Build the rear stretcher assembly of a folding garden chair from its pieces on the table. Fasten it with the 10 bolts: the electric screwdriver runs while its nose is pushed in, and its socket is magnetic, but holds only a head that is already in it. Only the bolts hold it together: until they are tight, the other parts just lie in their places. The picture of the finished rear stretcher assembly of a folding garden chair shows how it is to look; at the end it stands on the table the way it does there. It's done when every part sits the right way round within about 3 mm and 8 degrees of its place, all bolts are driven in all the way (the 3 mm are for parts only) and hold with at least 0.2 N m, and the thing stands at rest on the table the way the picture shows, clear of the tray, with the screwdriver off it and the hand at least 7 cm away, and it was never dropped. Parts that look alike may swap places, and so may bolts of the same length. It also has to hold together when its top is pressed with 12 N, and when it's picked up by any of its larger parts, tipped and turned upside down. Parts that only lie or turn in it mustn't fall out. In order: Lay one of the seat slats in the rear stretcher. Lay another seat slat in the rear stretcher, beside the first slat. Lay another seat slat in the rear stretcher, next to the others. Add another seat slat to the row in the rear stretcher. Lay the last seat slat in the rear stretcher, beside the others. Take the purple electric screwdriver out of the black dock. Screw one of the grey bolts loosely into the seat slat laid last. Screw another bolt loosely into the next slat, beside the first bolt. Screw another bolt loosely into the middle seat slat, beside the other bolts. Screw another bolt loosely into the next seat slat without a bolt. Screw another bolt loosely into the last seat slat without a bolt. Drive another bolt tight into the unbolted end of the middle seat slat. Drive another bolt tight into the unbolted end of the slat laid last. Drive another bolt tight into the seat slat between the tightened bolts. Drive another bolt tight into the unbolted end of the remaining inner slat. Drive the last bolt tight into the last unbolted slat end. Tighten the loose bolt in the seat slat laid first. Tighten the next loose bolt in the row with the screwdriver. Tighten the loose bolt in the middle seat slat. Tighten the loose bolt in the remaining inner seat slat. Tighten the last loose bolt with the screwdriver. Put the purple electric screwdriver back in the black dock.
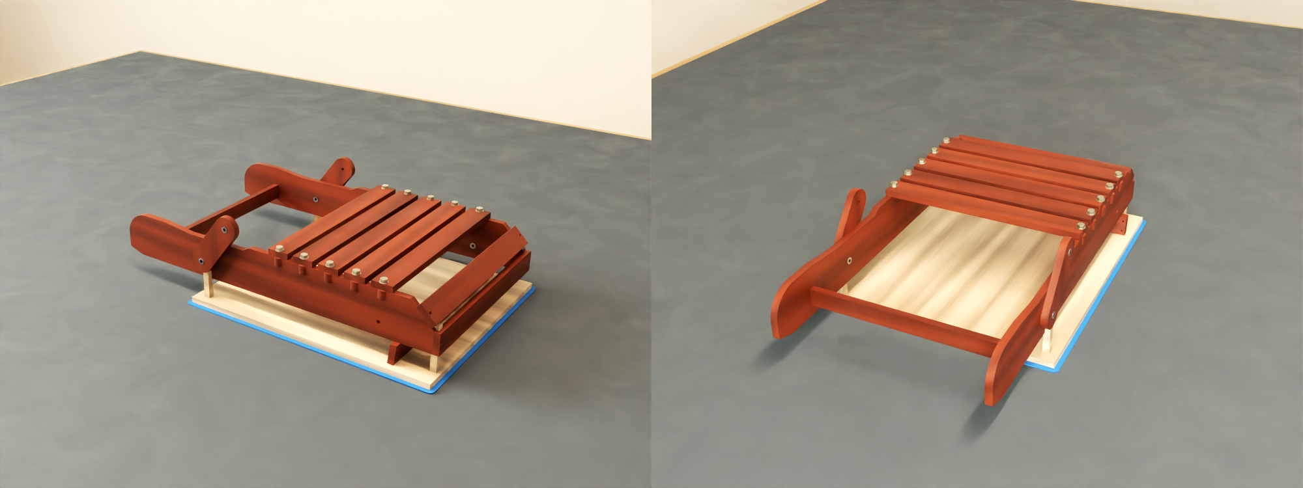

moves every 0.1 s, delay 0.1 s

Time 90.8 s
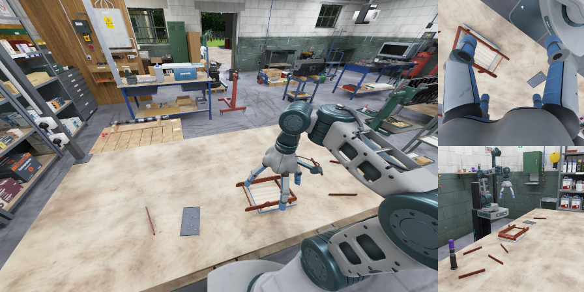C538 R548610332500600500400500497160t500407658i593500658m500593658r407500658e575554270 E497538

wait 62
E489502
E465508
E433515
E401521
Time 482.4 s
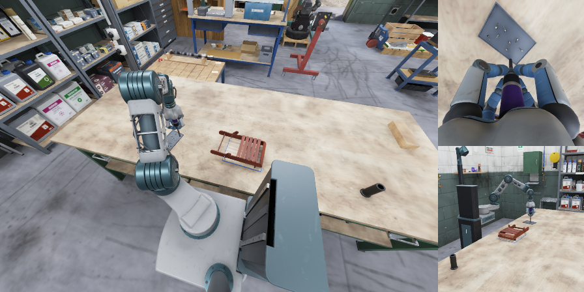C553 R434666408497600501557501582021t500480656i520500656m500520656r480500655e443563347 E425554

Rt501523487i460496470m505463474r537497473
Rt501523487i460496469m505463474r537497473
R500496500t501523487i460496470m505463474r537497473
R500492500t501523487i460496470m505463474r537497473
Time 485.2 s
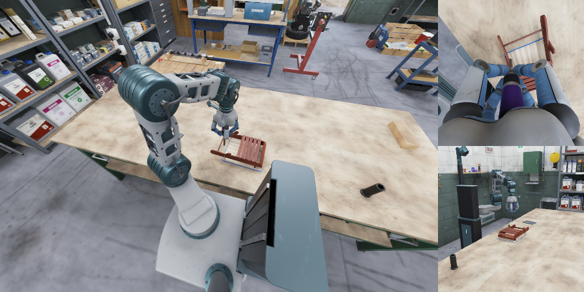C553 R509640369499600503600500505021t500480656i520500656m500520656r480500655e461548318 E425554

R541500477499511500500t501523487i460496470m505463474r537497473
R537500479499509499500t501523487i460496470m505463474r537497473
R531502483500508499500t501523487i459496469m505463474r537497473
R525505487500507499500t501523487i459496469m505463474r537497473
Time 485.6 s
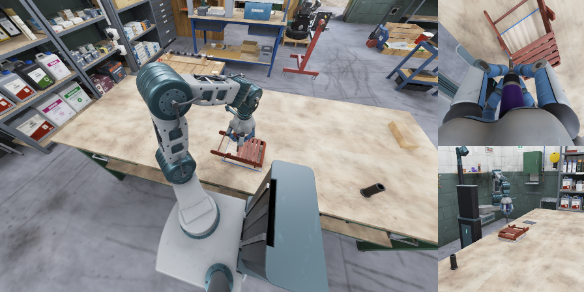C553 R525640359500600503600500490021t500480656i520500656m500520656r480500655e469548320 E425554

R517508491500505500500t501523487i460496470m505463474r537497473
R511511493500503500500t501523487i460496470m505463474r537497473
R506511496t501523487i460497470m505463474r537497473
R501509498t501523487i459497469m505463474r537497473
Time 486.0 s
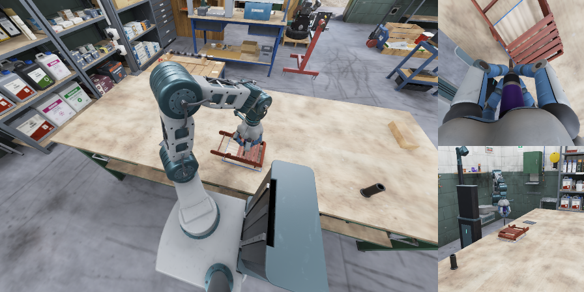C553 R532645355500600503599501483021t500480656i520500656m500520656r480500655e474549322 E425554

R500504500t501523487i459497469m505463474r537497473
Rt501523487i460497470m505463474r537497473
Rt501523487i460497470m505463474r537497473
Rt501523487i460497470m505463474r537497473
R499499500500501500500t501523487i459497469m505463474r537497473
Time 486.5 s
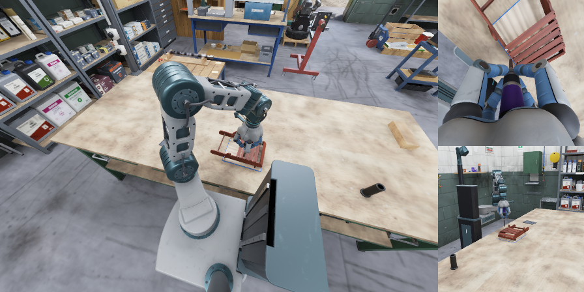C553 R533646355500600503599500483021t500480656i520500656m500520656r480500655e476549322 E425554

Rt501523487i459497469m505463474r537497473
Rt501523487i460497470m505463474r537497473
Rt501523487i460497470m505463474r537497473
Rt501523487i460497470m505463474r537497473
Rt501523487i459497469m505463474r537497473
Rt501523487i459497469m505463474r537497473
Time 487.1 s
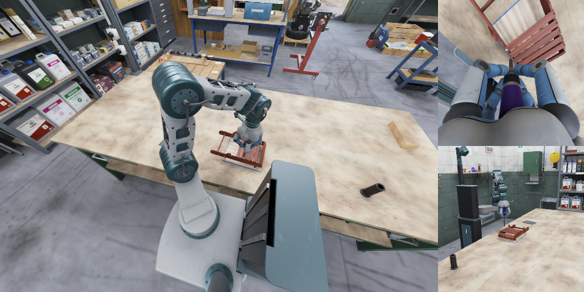C553 R532646355500600503598500483021t500480656i520500656m500520656r480500655e475549322 E425554

Rt501523487i460497470m505463474r537497473
Rt501523487i460497470m505463474r537497473
Rt501523487i460497470m505463474r537497473
Rt501523487i459497469m505463474r537497473
Rt501523487i459497469m505463474r537497473
Rt501523487i460497469m505463474r537497473
Rt501523487i460497470m505463474r537497473
Rt501523487i460497470m505463474r537497473
Rt501523487i459497469m505463474r537497473
Rt501523487i459497469m505463474r537497473
Rt501523487i460497470m505463474r537497473
Rt501523487i460497470m505463474r537497473
Rt501523487i460497470m505463474r537497473
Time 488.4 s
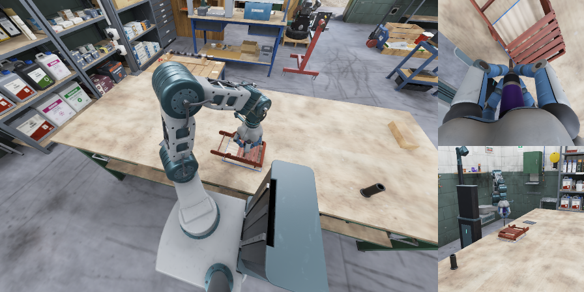C553 R532646355500600503598500483021t500480656i520500656m500520656r480500655e475549322 E425554

Rt501523487i459497469m505463474r537497473
Rt501523487i459497469m505463474r537497473
Rt501523487i460497470m505463474r537497473
Rt501523487i460497470m505463474r537497473
Rt501523487i460497470m505463474r537497473
Rt501523487i459497469m505463474r537497473
Rt501523487i459497469m505463474r537497473
Rt501523487i460497470m505463474r537497473
Rt501523487i460497470m505463474r537497473
Rt501523487i460497470m505463474r537497473
Rt501523487i459497469m505463474r537497473
Rt501523487i459497469m505463474r537497473
Rt501523487i460497470m505463474r537497473
Rt501523487i460497470m505463474r537497473
Rt501523487i460497470m505463474r537497473
Rt501523487i459497469m505463474r537497473
Rt501523487i459497469m505463474r537497473
Rt501523487i460497470m505463474r537497473
Rt501523487i460497470m505463474r537497473
Rt501523487i460497470m505463474r537497473
Rt501523487i459497469m505463474r537497473
Rt501523487i459497469m505463474r537497473
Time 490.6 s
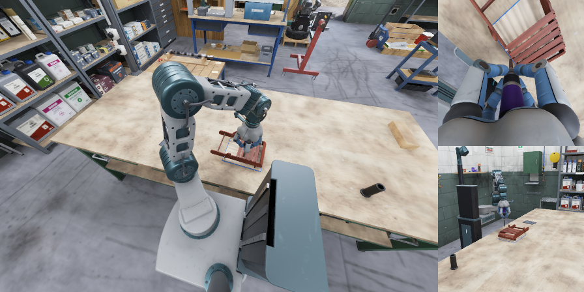C553 R532646355500600503598500483021t500480656i520500656m500520656r480500655e475549322 E425554

Rt501523487i460497470m505463474r537497473
Rt501523487i460497470m505463474r537497473
Rt501523487i460497470m505463474r537497473
R500501501t501523487i459497469m505463474r537497473
R498503504t501523487i459497469m505463474r537498473
R497505505t501523487i460497470m505463474r537498473
R497504504t501523487i460497470m505463474r537498473
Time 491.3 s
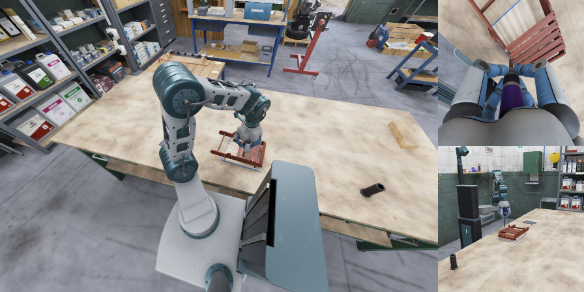C553 R532648356500600503598500483021t500480656i520500656m500520656r480500655e476549323 E425554

Rt501523487i460497470m505463474r537498473
Rt501523487i459497469m505463474r537498473
Rt501523487i459497469m505463474r537498473
Rt501523487i460497470m505463474r537498473
Rt501523487i460497470m505463474r537498473
Rt501523487i460497470m505463474r537498473
Rt501523487i459497469m505463474r537498473
Rt501523487i459497469m505463474r537498473
R501500499t501523487i460497470m505463474r537498473
Rt501523487i460497470m505463474r537498473
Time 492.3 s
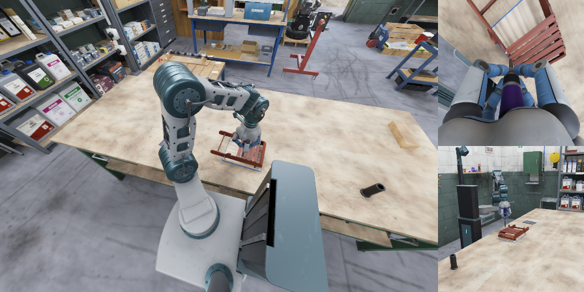C553 R531649357500600503598500483021t500480656i520500656m500520656r480500655e476549323 E425554

Rt501523487i460497470m505463474r537498473
R500499499t501523487i459497469m505463474r537498473
Rt501523487i459497469m505463474r537498473
Rt501523487i460497470m505463474r537498473
Rt501523487i460497470m505463474r537498473
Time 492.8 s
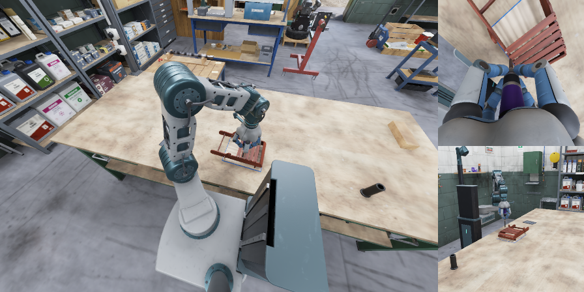C553 R532649356500600503598500483021t500480656i520500656m500520656r480500655e476549323 E425554

Rt501523487i460497470m505463474r537498473
Rt501523487i459497469m505463474r537498473
Rt501523487i459497469m505463474r537498473
Rt501523487i460497470m505463474r537498473
Rt501523487i460497470m505463474r537498473
R500499501t501523487i460497470m505463474r537498473
Rt501523487i459497469m505463474r537498473
Rt501523487i459497469m505463474r537498473
Rt501523487i460497470m505463474r537498473
Rt501523487i460497470m505463474r537498473
Rt501523487i460497470m505463474r537498473
Rt501523487i459497469m505463474r537498473
Rt501523487i459497469m505463474r537498473
R499499499t501523487i460497470m505463474r537498473
Rt501523487i460497470m505463474r537498473
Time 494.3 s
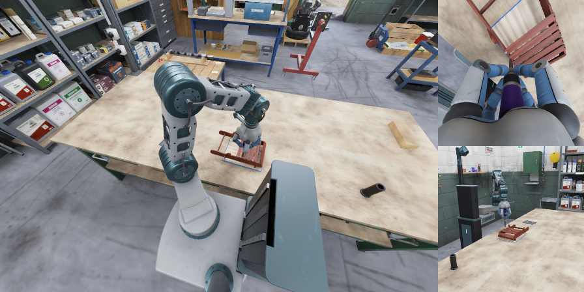C553 R532649356500600503598500483021t500480656i520500656m500520656r480500655e476549323 E425554

Rt501523487i460497470m505463474r537498473
Rt501523487i459497469m505463474r537498473
Rt501523487i459497469m505463474r537498473
Rt501523487i460497470m505463474r537498473
Rt501523487i460497470m505463474r537498473
Rt501523487i460498470m505463474r537498473
Rt501523487i459498469m505463474r537498473
Rt501523487i459498469m505463474r537498473
R500501500t501523487i460498470m505463474r537498473
R501503500t501523487i460498470m505463474r537498473
Rt501523487i460498470m505463474r537498473
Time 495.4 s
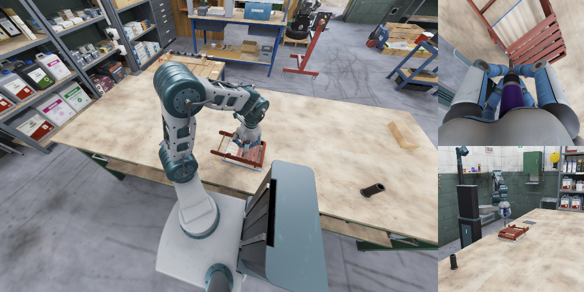C553 R532649356500600503598500483021t500480656i520500656m500520656r480500655e476549323 E425554

Rt501523487i459498469m505463474r537498473
R500498500t501523487i459498469m505463474r537498473
Rt501523487i460498470m505463474r537498473
Rt501523487i460498470m505463474r537498473
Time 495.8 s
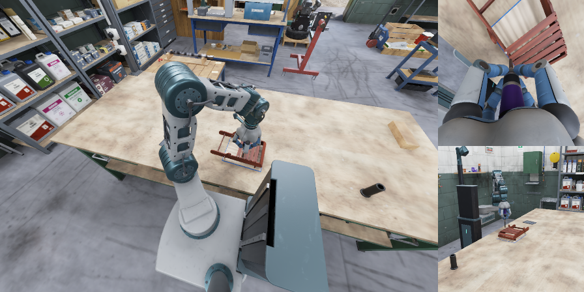C553 R532650356500600503598500483021t500480656i520500656m500520656r480500655e477549323 E425554

Rt501523487i460498470m505463474r537498473
Rt501523487i459498469m505463474r537498473
Rt501523487i459498469m505463474r537498473
Rt501523487i460498470m505463474r537498473
Rt501523487i460498470m505463474r537498473
Rt501523487i460498470m505463474r537498473
Rt501523487i459498469m505463474r537498473
Rt501523487i459498469m505463474r537498473
Rt501523487i460498470m505463474r537498473
Rt501523487i460498470m505463474r537498473
Rt501523487i460498470m505463474r537498473
Rt501523487i459498469m505463474r537498473
Rt501523487i459498469m505463474r537498473
Rt501523487i460498470m505463474r537498473
Rt501523487i460498470m505463474r537498473
Rt501523487i460498470m505463474r537498473
Rt501523487i459498469m505463474r537498473
Rt501523487i459498469m505463474r537498473
R500500500t501523486i460498469m505463474r537498473
R500501500t501523487i460498470m505463474r537498473
